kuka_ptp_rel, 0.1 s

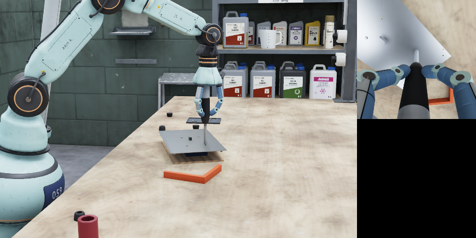R joints -27 24 82 -6 66 84, 472 230 915, -3 -4 -100, 57 -82 1, 24, tips 0 -19 145, 14 9 145, -22 11 146. Torso joints 155. Base. Camera 685 -1395 1244, -18 96 -21, 98 18 -1

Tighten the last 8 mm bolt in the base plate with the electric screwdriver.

PTP_REL {A1 -0.03, A2 -0.08, A3 0.13, A4 -0.01, A5 -0.05, A6 0.04}
GRIP(8.6)
